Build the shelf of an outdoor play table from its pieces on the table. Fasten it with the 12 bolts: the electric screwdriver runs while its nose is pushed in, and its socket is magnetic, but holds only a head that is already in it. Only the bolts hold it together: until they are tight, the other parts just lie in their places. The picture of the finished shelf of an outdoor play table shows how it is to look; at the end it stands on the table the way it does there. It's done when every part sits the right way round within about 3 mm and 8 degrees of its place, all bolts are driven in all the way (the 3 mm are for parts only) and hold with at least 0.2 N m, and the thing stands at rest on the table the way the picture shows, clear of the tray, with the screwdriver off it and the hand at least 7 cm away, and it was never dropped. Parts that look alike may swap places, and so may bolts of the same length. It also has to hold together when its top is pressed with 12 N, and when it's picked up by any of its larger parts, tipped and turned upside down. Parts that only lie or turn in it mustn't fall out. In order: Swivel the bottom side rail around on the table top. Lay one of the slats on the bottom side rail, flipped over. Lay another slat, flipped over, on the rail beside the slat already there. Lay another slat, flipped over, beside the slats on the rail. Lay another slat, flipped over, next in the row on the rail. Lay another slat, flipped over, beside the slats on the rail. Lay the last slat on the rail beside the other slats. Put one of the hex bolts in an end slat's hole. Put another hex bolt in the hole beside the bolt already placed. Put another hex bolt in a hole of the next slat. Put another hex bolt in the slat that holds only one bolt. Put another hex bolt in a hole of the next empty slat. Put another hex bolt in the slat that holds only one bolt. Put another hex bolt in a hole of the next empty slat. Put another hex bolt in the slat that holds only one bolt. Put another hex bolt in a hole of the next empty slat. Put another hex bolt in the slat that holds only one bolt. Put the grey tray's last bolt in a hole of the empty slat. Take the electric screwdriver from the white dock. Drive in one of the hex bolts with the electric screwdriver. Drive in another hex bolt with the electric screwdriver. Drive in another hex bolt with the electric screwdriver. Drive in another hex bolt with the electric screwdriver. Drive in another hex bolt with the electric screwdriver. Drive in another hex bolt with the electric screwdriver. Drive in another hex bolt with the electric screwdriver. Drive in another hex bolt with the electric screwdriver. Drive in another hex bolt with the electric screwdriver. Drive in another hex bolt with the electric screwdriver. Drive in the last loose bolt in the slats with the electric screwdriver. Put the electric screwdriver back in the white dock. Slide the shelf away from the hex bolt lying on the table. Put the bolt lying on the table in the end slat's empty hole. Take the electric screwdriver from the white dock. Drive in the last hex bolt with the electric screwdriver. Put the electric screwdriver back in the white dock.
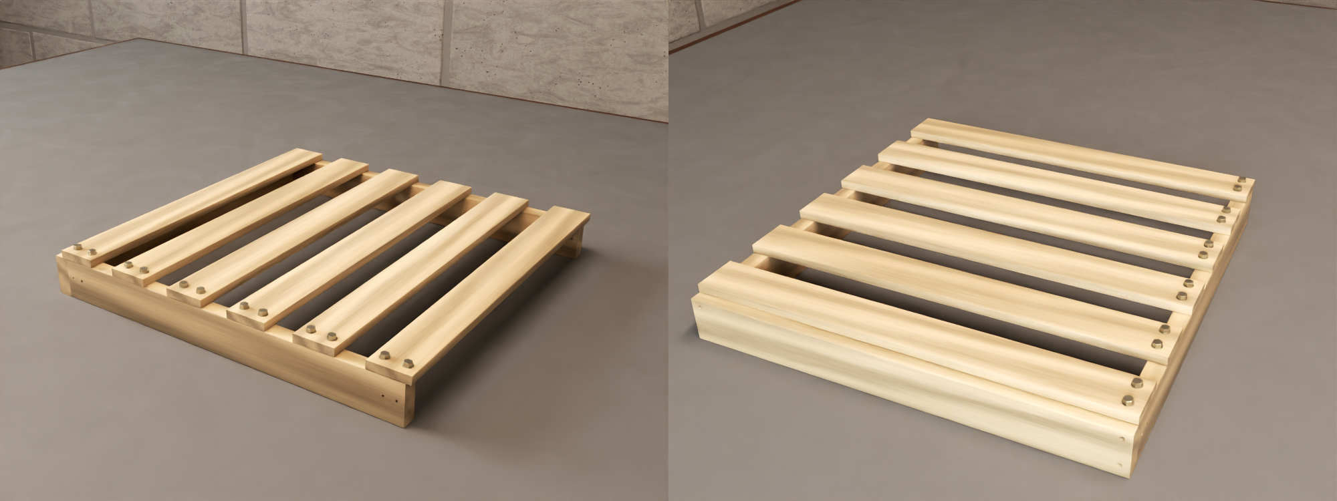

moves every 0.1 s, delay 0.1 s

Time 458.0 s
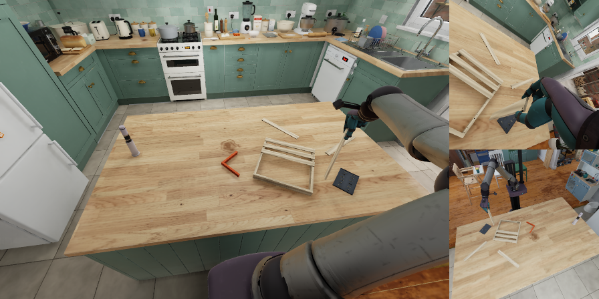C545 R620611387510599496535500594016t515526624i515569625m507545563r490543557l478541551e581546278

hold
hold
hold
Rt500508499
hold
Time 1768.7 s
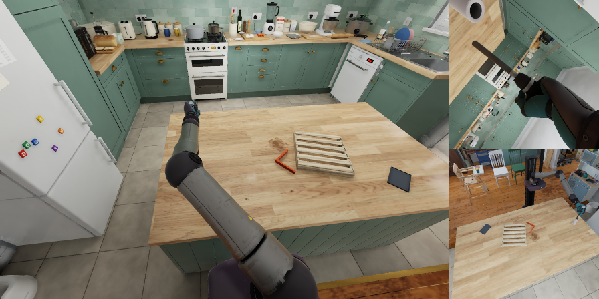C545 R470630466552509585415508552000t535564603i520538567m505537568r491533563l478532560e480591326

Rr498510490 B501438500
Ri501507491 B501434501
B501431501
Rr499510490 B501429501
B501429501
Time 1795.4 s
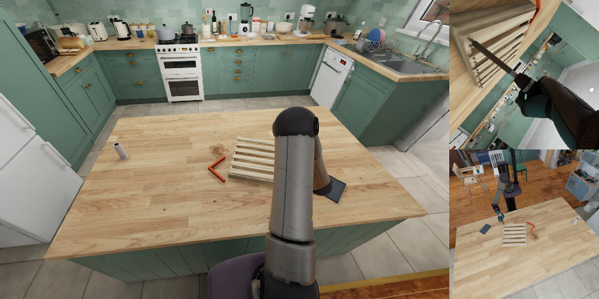C545 R585651398539512591408515538000t535564603i520538567m506537568r490533563l478532560e543564333

R499503499
R500503499m500506491
R500503499
R500504499
R499504500
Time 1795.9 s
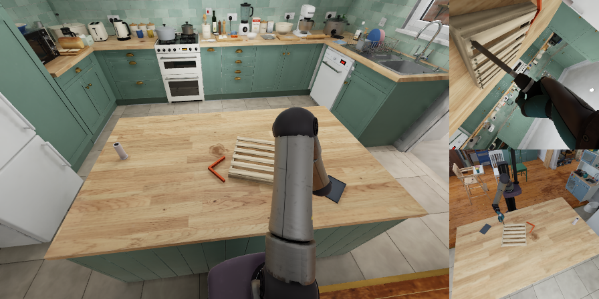C545 R585652398539512591408515538000t535564603i520538567m506537567r490533563l478532560e543565334

Rl501508488
hold
R500502500
R500503500
Rm499506491r500511491
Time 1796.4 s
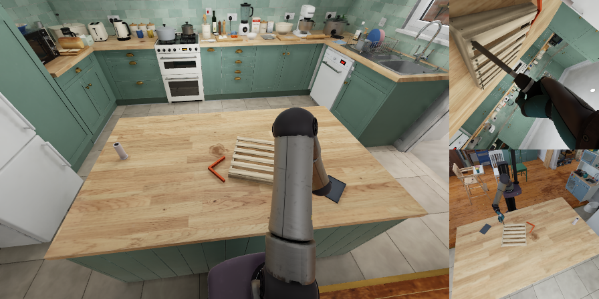C545 R585653399539512591408515537000t535564603i520538567m506537567r490533563l478532560e543565334

hold
R500503500
hold
hold
hold
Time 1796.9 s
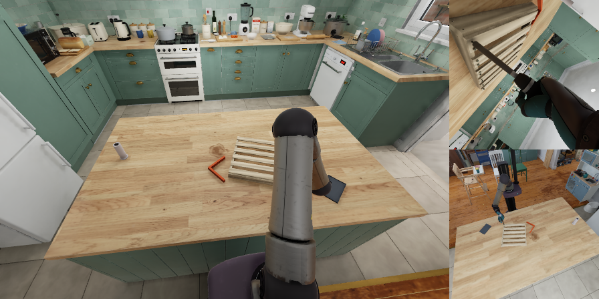C545 R585654399539513591408515537000t535564603i520538567m505537567r491533563l478532560e543566334

R499503499m500506491
Rr499510491
Ri501507492
hold
Rr498511492
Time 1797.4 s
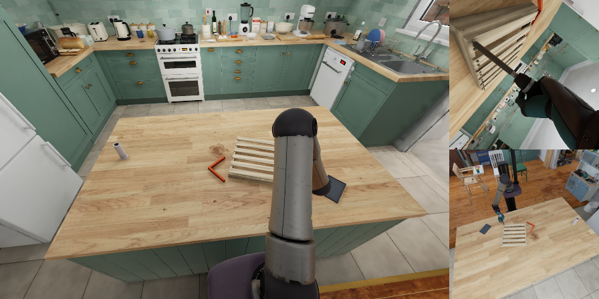C545 R585654399539513591408515537000t535564603i520538567m505537567r491533562l478532560e543566334

R500503499
Rm501506491
hold
Rl500508488
R499503499
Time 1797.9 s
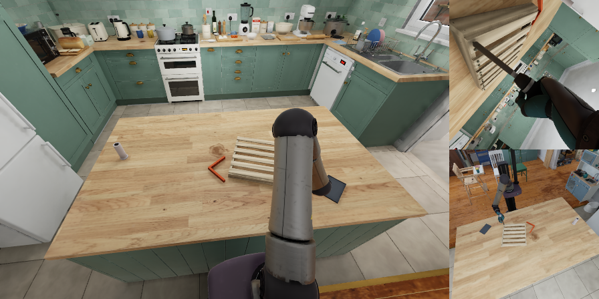C545 R585654399539513591408515537000t535564603i520538567m506537567r490533563l478532560e544566335

hold
hold
Rm500506491r499510491
hold
R499503499
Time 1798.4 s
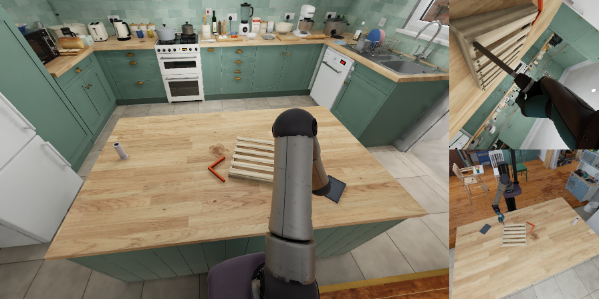C545 R585654399539513591408515537000t535564603i520538567m506537567r490533563l478532560e544566335

hold
hold
hold
Ri500507492
R499503499
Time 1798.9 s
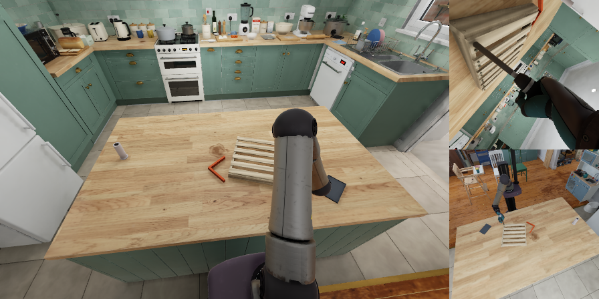C545 R585655399539513591408515537000t535564603i520538567m506537567r490533563l478532560e544566335

Rm499506491r500511491
hold
R500503499
hold
hold
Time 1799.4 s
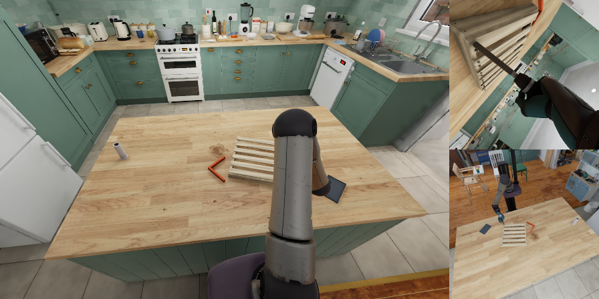C545 R585655399539513591408515537000t535564603i520538567m505537567r491533563l478532560e544566335

hold
R499503499m500506491
Rr499510491
hold
hold
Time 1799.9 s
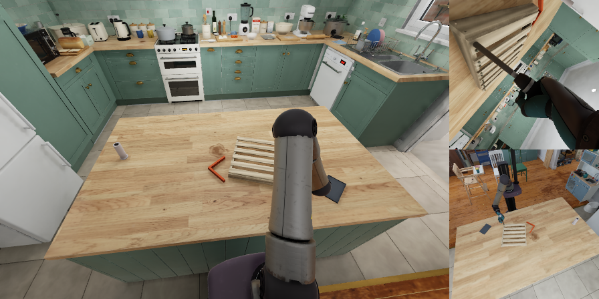C545 R585655399539513591408515537000t535564603i520538567m505537567r491533563l478532560e544566335

R499503498m501506491
hold
Rr498511491
R499503499
R499503499501500500500
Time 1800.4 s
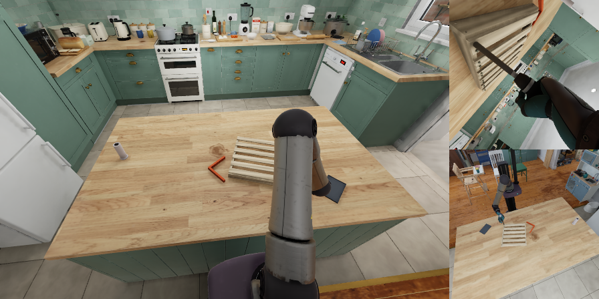C545 R585655399539513591408515537000t535564603i520538567m506537567r491533562l478532560e544567335

hold
Re514498497
hold
Rm500506490r499510491l501508488
R499503499
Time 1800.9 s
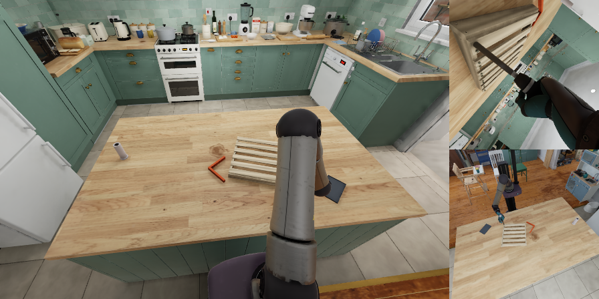C545 R585655399539513591408515537000t535564603i520538567m506537568r490533563l478532560e547565334

hold
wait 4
Ri501507491
Rm499506490r500511491
hold
hold
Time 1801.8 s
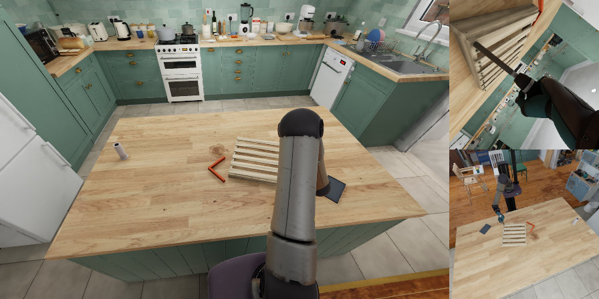C545 R585656400539513591408515537000t535564603i520538567m505537567r491533563l478532560e547565334

R499502498l500508488
R500502500499500501500
R502502504496500503500
R504504509492500505500m500506490r499510491
R506507515488500506500
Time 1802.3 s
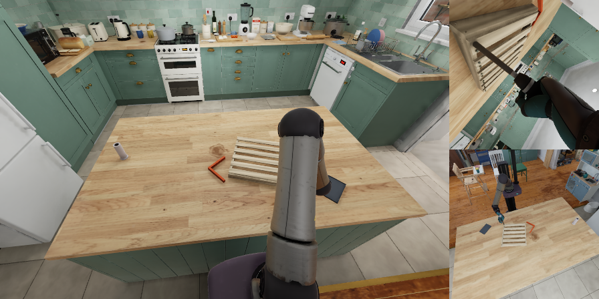C545 R585656400538516591408515536000t535564603i520538567m505537567r491533563l478532560e547565333

R508511518484500507500
R508513521482501508500
R509515521481501509500
R508516520481501509500m501506491
R507514517483501508500r498510491
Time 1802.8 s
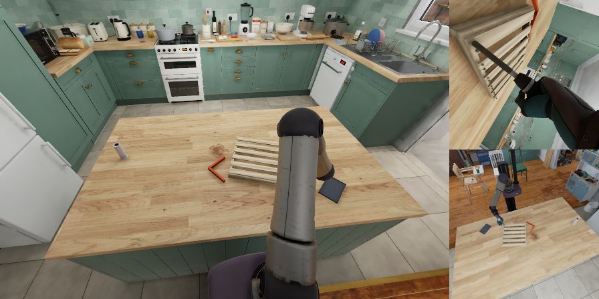C545 R589662409535543583406513532000t535564603i520538567m505537567r491533562l478532560e547566334

R506509513487501506500
R503501507493501504500
R501491502
R499482496503501499500
R497473492508500497500m500506491
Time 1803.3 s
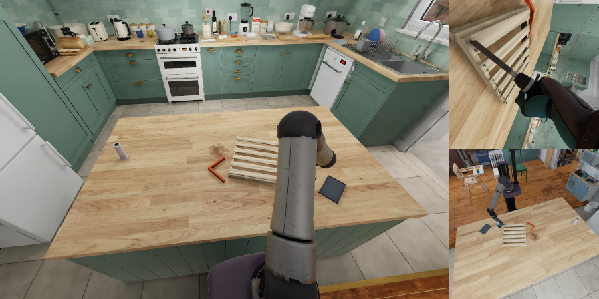C545 R591665413532557575406512531000t535564603i520538567m506537567r490533562l478532560e547568335

R494468486512500495500
R493464482515500493500
R491466479517500492500r499511492
R490469477519500492500
R490473477518500492500i500507492m499506491
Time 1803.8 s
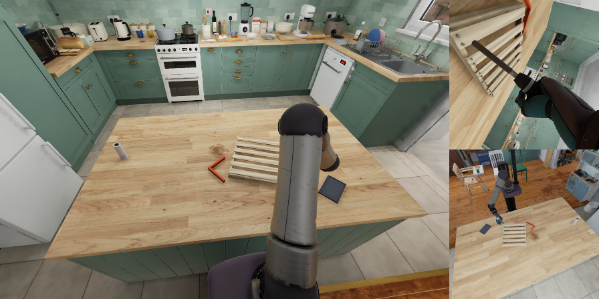C545 R589651408536540584407513534000t535564603i520538567m506537567r490533563l478532560e544558328

R491477477517500493500
R492482481514500494500
R494489486510500496500
R497493492506500497500r499510491
hold
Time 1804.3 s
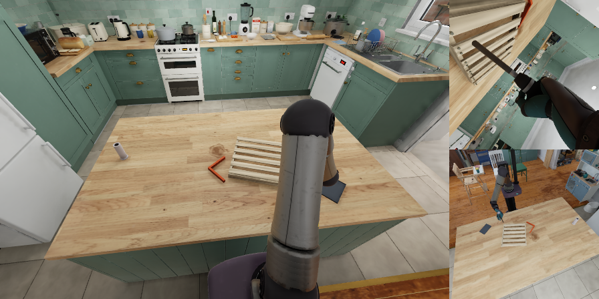C545 R585640399539514591408514537000t535564603i520538567m505537568r491533563l478532560e544554323

hold
R500499498
Rm500506490
hold
hold
hold
Rm501506491
Ri501507491
hold
hold
hold
hold
Rm500506490
hold
hold
hold
Rm499506491
hold
hold
hold
hold
Rl501508488
hold
hold
Ri500507491
hold
Rm500506490
Rl500508488
hold
hold
hold
hold
hold
Rm501506491
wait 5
Rm500506491
hold
hold
Rm499506491
Ri501507491
hold
hold
hold
R500497499
R500494499r499510491
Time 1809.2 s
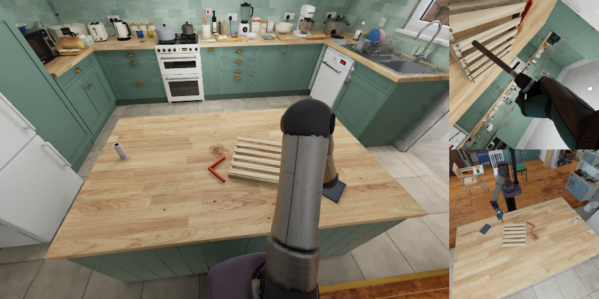C545 R585640399539512591408515537000t535564603i520538567m505537568r491533563l478532560e544554323

R498489500
R495485501
R486485505m500506490
R475487509
R461492514i500507491
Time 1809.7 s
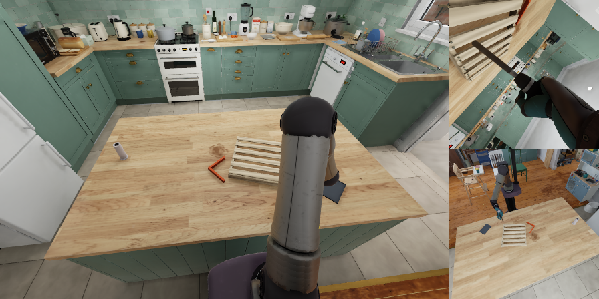C545 R583636399539512591408515537000t535564603i520538567m505537567r491533563l478532560e542551320

R451495517
R445498520
R443498521
R443498521
R443497521500501501500m501506491
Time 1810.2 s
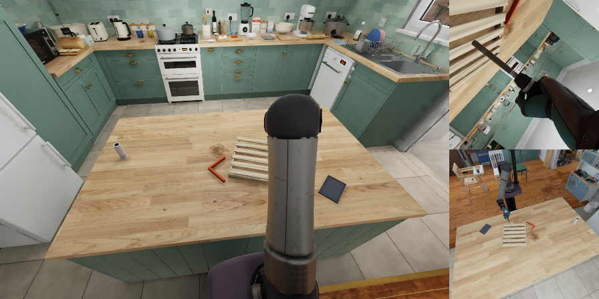C545 R560634409539512591408515537000t535564603i520538567m505537567r491533562l478532560e529547316

R443497521500502500500
R443497522500503500500
R443496522499503500500
R443496522499503501500m500506491
R443495521499503501500
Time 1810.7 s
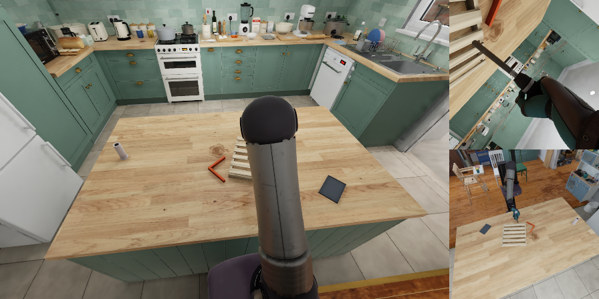C545 R534633419542512590410515541000t535564603i520538567m506537567r491533562l478532560e517548313

R442496521500503501500
R443495521500503500500
R443496522500503500500
R444495522500503500500m499506491
R443495522500503501500
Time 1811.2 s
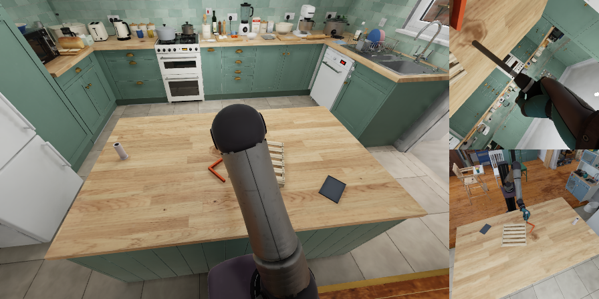C545 R512631428546512588412515545000t535564603i520538567m506537567r491533562l478532560e506551313

R443495522500503501500i501507491
R444495521500503500500
R444495521499503500500
R445495521500503500500
R447496520500503501500
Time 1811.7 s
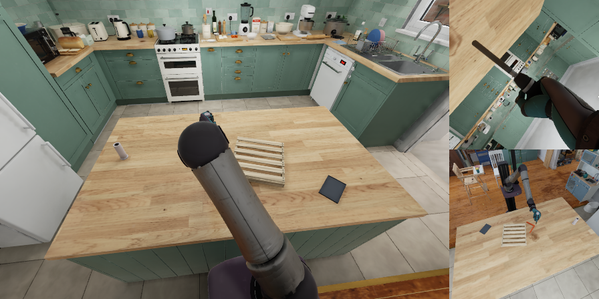C545 R486630438551512585414515549000t535564603i520538567m505537567r491533562l478532559e490561312

R452496518
R463496513r499511492
R475496508500501500500
R488497504
hold
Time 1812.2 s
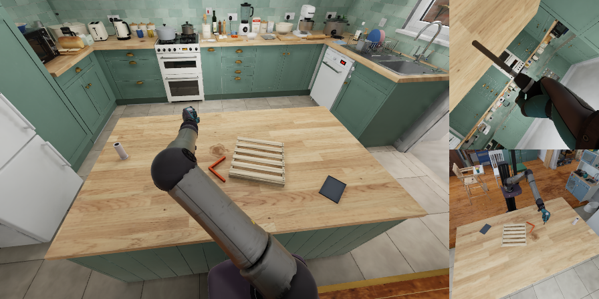C545 R466629447554512583416514552000t535564603i520538567m505537567r491533562l478532559e472576311

Rm500507492
hold
hold
hold
Rr498511493 B500502500
Rl500508489 B500507500
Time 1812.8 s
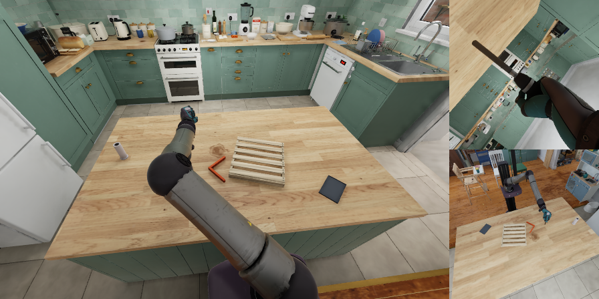C545 R465628448554512583416514553000t535564603i520538567m505537567r491533562l478532559e470578311

B500515500
Ri500507491 B500523500
B500532500
B499540500
B499546500
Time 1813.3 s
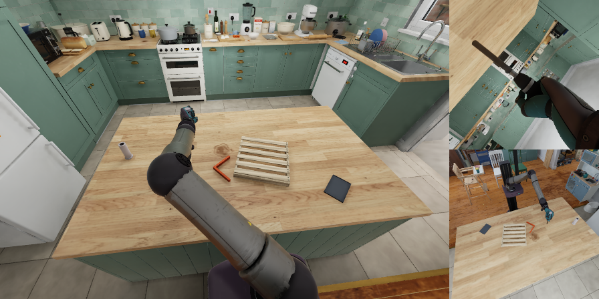C545 R463629444553512584416514552000t535564603i520538567m505537567r490533562l478532559e469579307

B499552500
B500557499
B500561499
Rl500509490 B499564500
B499566500
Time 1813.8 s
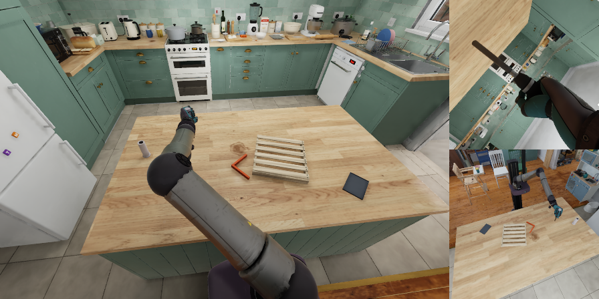C545 R454630445555512583417514553000t535564603i520538567m505537567r490533562l478532559e455579308

Rr499510492 B499568500
B500568500
B500566500
B500564499
Rm501507491 B499561499
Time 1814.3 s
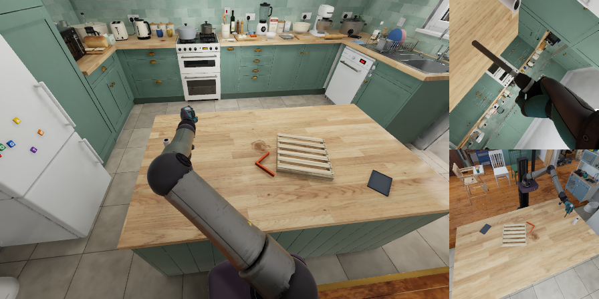C545 R463629444554512583416515552000t535564603i520538567m505537567r491533562l478532560e466578307

B499557500
B499551500
Rm500507492 B500545500
B500538500
Rl500508489 B500531500
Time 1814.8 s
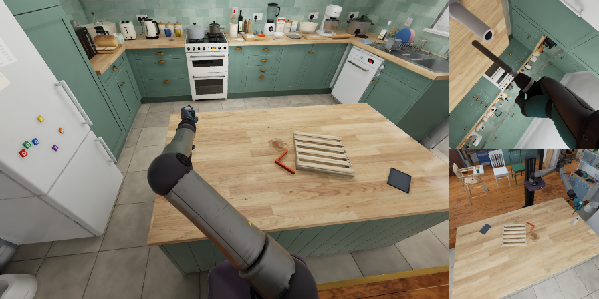C545 R459631442554512583416514552000t535564603i520538567m506537567r491533562l478532560e465581306

B499523500
R502498498 B499515500
Rm499507493
hold
hold
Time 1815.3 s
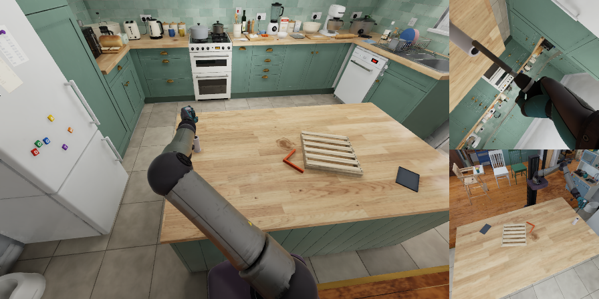C545 R468626450554512583416514553000t535564603i520538567m505537567r491533562l478532560e475575313

hold
hold
hold
hold
Ri501507492
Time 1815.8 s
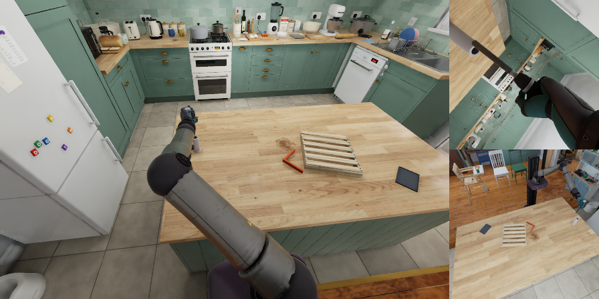C545 R468626450554512583416514553000t535564603i520538567m505537567r491533562l478532560e474575313

hold
hold
Rl501508488
Rm500506491
hold
hold
Rl500508489
hold
Ri501506491
hold
hold
hold
Ri500507491
hold
hold
hold
Rm501507492
hold
hold
Rm500507492
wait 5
Rm499507492
hold
hold
hold
hold
Rm500506491
hold
hold
hold
hold
R501499502l500508490
R502500505
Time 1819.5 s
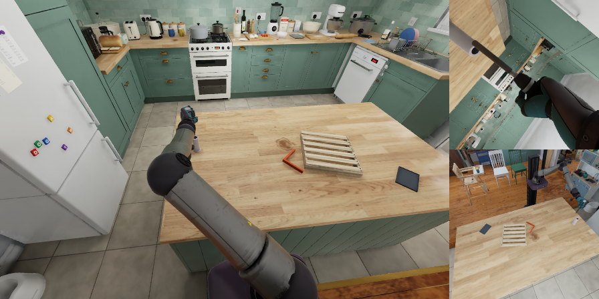C545 R468626450554512583416514553000t535564603i520538567m505537567r491533562l478532559e474576313

R502502512
R502504518m500507492
R502505523
R502505526
R502505526500500500500
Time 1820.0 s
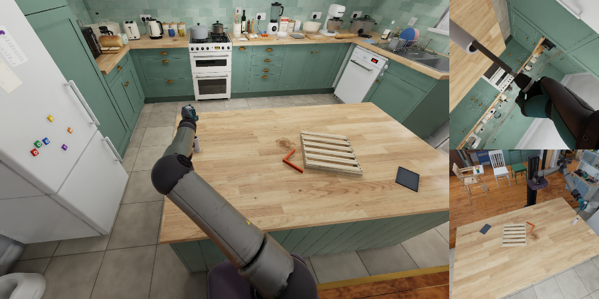C545 R468627456554512583416514553000t535564603i520538567m505537566r491533562l478532560e473581317

R501506523e501533518
R500508517m500507493l500508489
R501507511r498510492
R502506505
R502503501
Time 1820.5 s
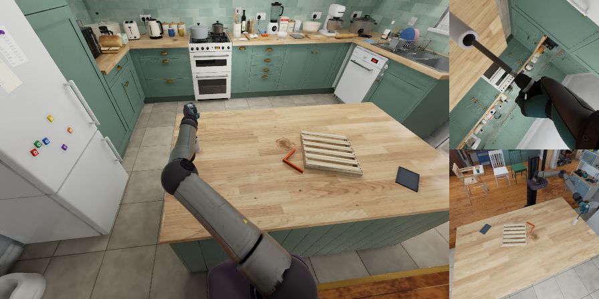C545 R468631466555512583416515553000t535564603i520538567m506537567r490533562l478532560e475594325

hold
hold
R502499499
Rm500508493
hold
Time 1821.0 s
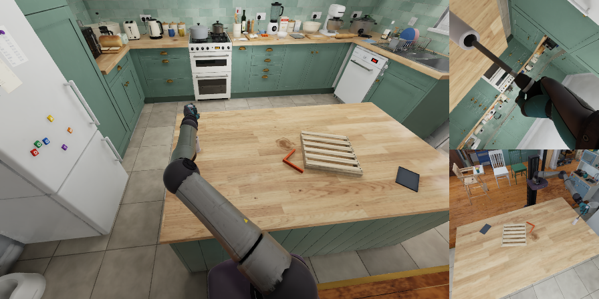C545 R468632466554511583416515553000t535564603i520538567m506537567r490533562l478532560e475594325

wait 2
Rr499511492
hold
R502501498
R502502498
R503504498
R503504498
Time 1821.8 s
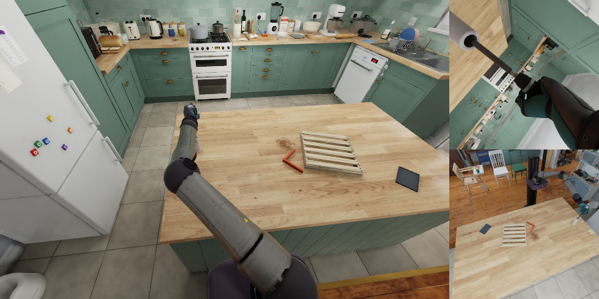C545 R468633467554512583416515553000t535564603i520538567m506538567r491533562l478532560e475595325

R503504498
R502504498
R502504498m500507492
R502504498
R502503498
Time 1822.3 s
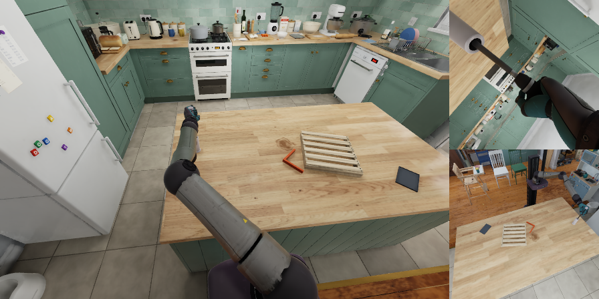C545 R468635467554512583416515553000t535564603i520538567m506538567r491533562l478532560e474596325

R502502498m499506491
R502501498
hold
hold
hold
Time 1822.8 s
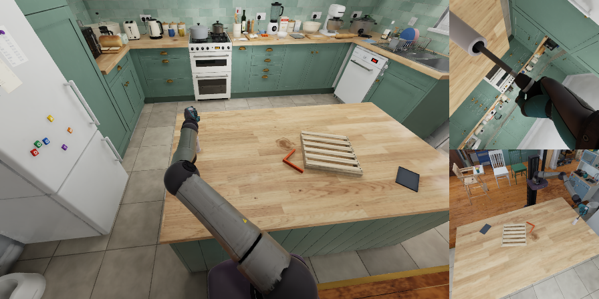C545 R468637467554512583416515553000t535564603i520538567m505537567r491533562l478532560e474597326

Rm500507491
hold
R503499498
R503501498
R502505498
R502512498
R502519498m501506491
R502526498i501507492
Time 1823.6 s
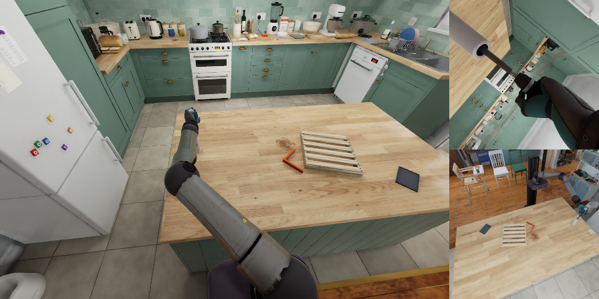C545 R468641466555512583416515553000t535564603i520538567m505537567r491533562l478532560e474600326

R502529498
R501529498m500507492
R501526499
R501520499
R502515499l500508488
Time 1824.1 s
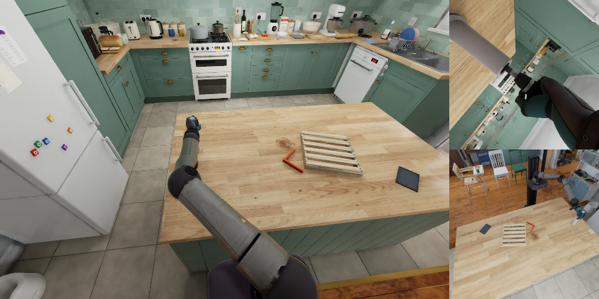C545 R468652466555512583416515553000t535564603i520538567m506537566r491533562l478532560e474606328

R502508498
R502505498
Ri500506491m499507493
hold
hold
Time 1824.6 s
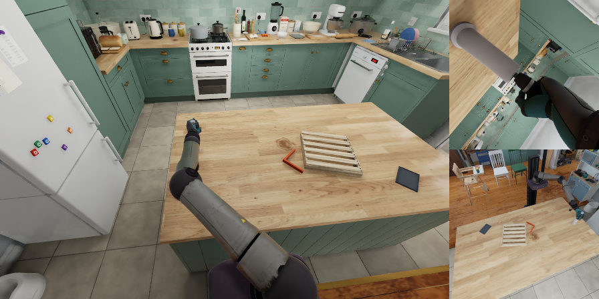C545 R468656466555512583416515553000t535564603i520538567m505537567r491533562l478532559e475609328

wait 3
Rm500508493
R502499499
R502500499
R502501499
R502502498
R502503498m500507492l501508489
R502504498
R501504499
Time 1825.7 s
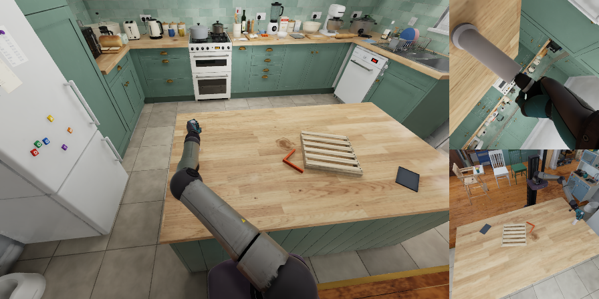C545 R468657466555511583416515553000t535564603i520538567m505538567r491533562l478532559e475610328

R502503499
R502503499l500508489
R502498499r499511492
hold
hold
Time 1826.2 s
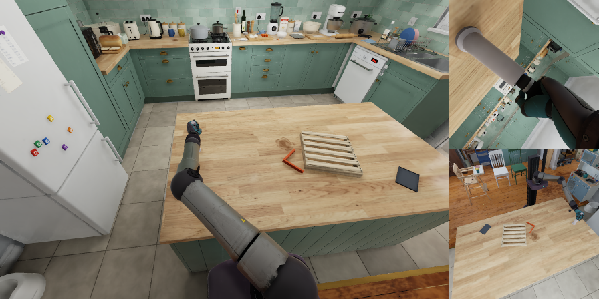C545 R468659467554512583416515553000t535564603i520538567m505538567r491533562l478532559e475611329

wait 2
R502498498m500506491
hold
Rt499500501i500500503m500500499r499504497l500504496
Rt499489509i500495521m500500510r499501501l500503497
R502499499500500500500t497462522i501516550m499514539r499503524l501499508
